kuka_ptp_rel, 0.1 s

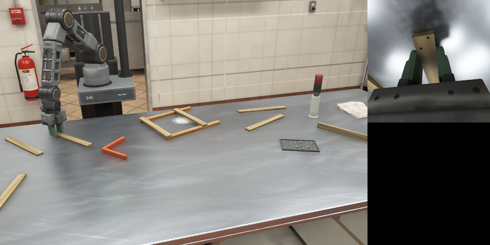R joints 30 44 114 0 23 -72, 411 -204 17, 1 -1 -100, -67 74 -1, 26. Torso joints 496. Base. Camera 1878 52 638, -89 22 -40, 25 97 -2

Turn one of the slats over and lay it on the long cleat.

PTP_REL {A1 -0.38, A2 -2.28, A3 0.81, A4 -0.03, A5 1.47, A6 0.40}
GRIP(0.0)
